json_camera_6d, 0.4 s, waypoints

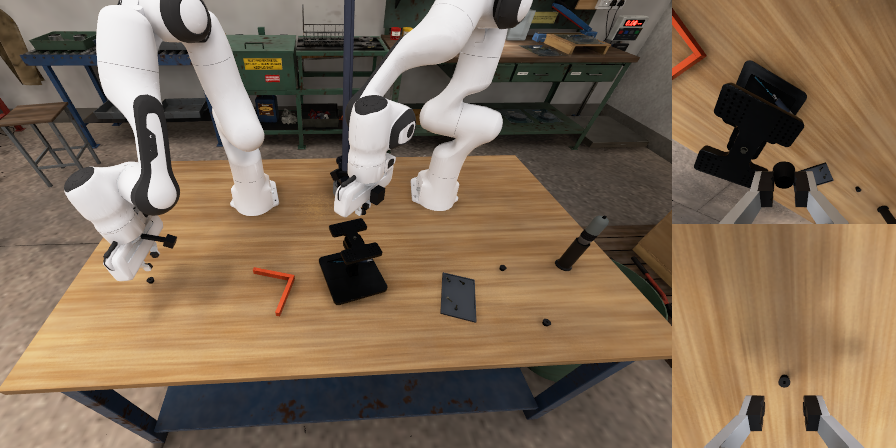R -517 100 846, 13 71 70, -1 70 -71, 32. L 73 -45 819, 0 73 69, 66 -52 55, 17. Camera 770, 1 -72 -69
{"right": {"position": [-0.517, 0.100, 0.846], "rotation": [0.992, -0.085, -0.094, -0.007, 0.702, -0.712], "gripper": 0.032}, "left": {"position": [0.073, -0.045, 0.819], "rotation": [-0.752, -0.450, 0.481, 0.659, -0.517, 0.546], "gripper": 0.017}}

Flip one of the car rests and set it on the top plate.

{"right": {"position": [-0.560, 0.127, 0.877], "rotation": [0.998, -0.030, 0.058, 0.063, 0.688, -0.723], "gripper": 0.032}, "left": {"position": [0.073, -0.045, 0.819], "rotation": [-0.752, -0.450, 0.481, 0.659, -0.518, 0.546], "gripper": 0.013}}
